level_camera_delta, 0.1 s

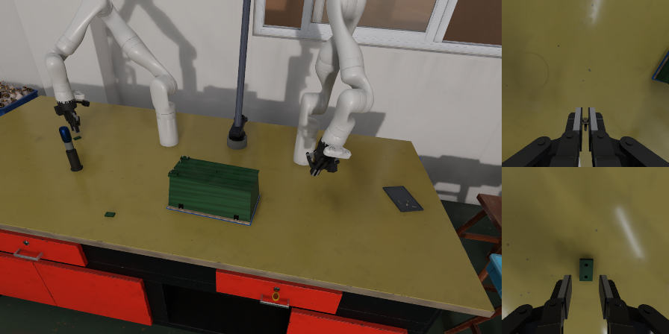R -815 747 1333, 0 100 0, 76 0 -65, 30. L 271 658 927, -20 97 17, -98 -18 -9, 6. Camera 809, 3 58 82, 100 -5 0

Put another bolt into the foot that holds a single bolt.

R500500500 L445486494497526517494
